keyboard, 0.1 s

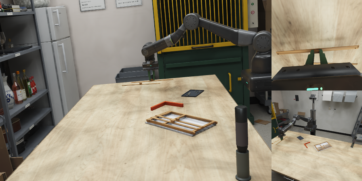R 64 481 2295, 1 99 17, -100 -1 9, 17. Base. Camera 1312, -3 24 97, 99 11 0

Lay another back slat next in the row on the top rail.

> d3 r2 s22 e1 x2
